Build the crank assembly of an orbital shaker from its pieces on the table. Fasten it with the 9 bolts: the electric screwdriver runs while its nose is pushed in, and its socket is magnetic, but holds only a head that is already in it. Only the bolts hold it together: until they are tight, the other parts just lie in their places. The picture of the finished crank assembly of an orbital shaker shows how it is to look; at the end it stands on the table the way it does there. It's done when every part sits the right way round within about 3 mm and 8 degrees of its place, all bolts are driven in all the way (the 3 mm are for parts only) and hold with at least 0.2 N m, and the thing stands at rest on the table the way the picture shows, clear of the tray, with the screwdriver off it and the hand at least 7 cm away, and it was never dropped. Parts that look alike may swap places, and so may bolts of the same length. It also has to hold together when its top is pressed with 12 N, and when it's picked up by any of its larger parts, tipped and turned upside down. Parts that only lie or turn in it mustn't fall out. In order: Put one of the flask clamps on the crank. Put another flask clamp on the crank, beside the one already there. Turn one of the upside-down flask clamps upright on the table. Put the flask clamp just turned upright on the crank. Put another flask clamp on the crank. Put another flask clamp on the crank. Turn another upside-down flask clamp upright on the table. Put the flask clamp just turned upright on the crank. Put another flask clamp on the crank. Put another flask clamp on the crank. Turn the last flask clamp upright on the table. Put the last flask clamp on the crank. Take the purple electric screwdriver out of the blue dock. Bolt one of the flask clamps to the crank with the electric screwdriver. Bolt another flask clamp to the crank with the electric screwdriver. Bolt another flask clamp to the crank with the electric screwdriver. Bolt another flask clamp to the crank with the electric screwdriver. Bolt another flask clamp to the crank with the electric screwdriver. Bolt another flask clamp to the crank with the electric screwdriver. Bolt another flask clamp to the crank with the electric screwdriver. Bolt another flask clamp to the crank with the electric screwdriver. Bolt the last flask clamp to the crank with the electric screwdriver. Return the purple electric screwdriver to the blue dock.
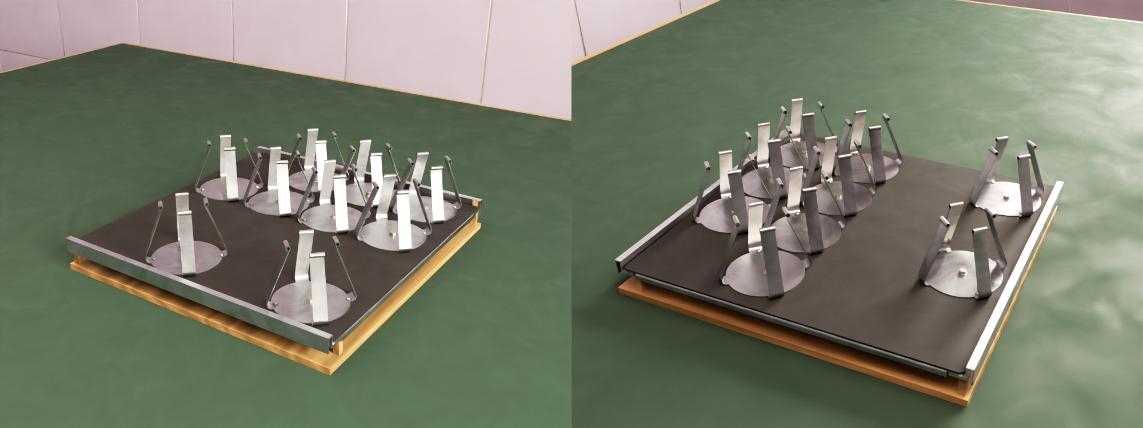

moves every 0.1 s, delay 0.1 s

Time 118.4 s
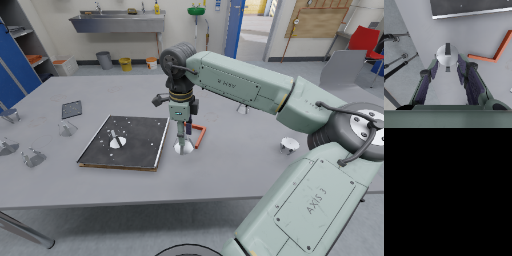C542 R490598350500600500514500599043e564550301

R449498505501482500500
R448498505500482500500
R448499505500482501500
R447500505500482501500
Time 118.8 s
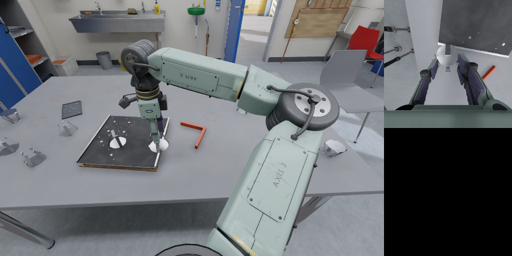C542 R467597352501600500487500599043e548549316

R449500504501482501500
R449499504501482501500
R449499504501482501500
R449500504500482500500
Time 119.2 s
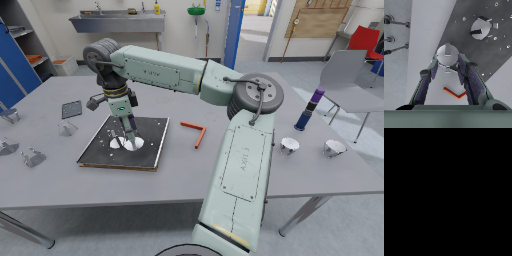C542 R445597354500600500461500592043e529550326

R450505504500483500500
R457514504501486501500
R468522503501489501500
R483529502501494501500
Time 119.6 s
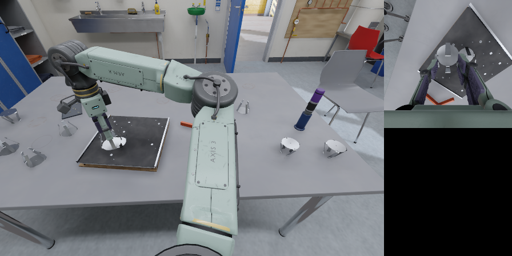C542 R424600356501600499439501580043e510552332

R495530501
R500524501
R501515500
R500507500500500500500
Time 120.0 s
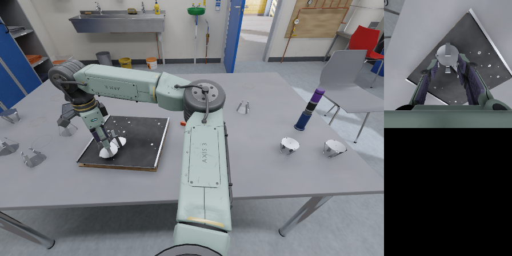C542 R419611356500600500435500576043e507558334

R500504500
hold
hold
hold
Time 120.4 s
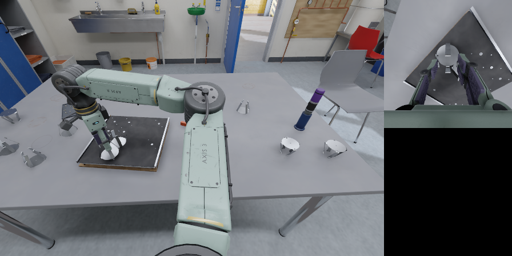C542 R419614357500600500435500576043e507559334

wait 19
R500503501
R500506502
R500506501500500501500
R500504500
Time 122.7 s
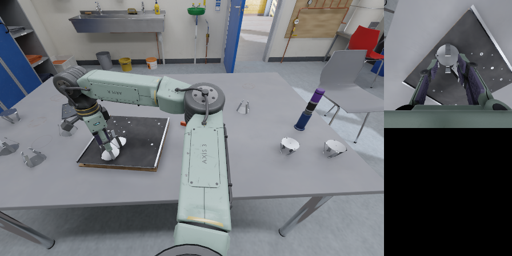C542 R419615357500600500435500576043e507560335

R500503500
R500503500
R500503500
R500503500
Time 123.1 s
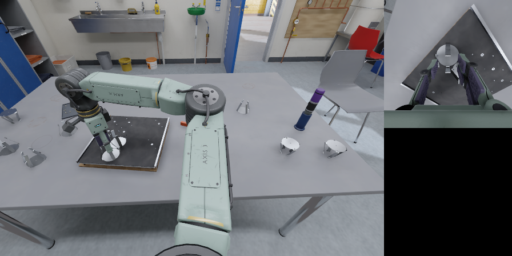C542 R419616357499600500435499576043e507561335

hold
hold
R500502500500500500500
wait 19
R500502500500500500515
R500502500500500500513
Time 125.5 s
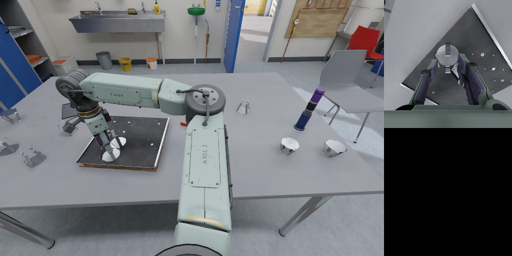C542 R419617357499600500435499576043e507561335

hold
hold
R500499500
hold
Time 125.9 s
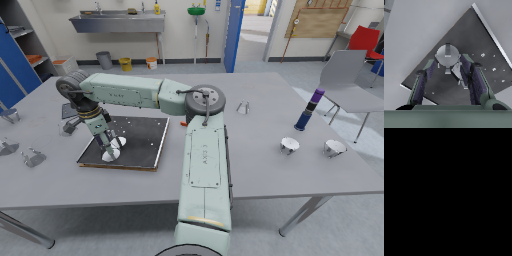C542 R419617357499600500435499576056e507561335

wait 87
R500499500
R500494500
R501487501500500500504
R508477501501501498500
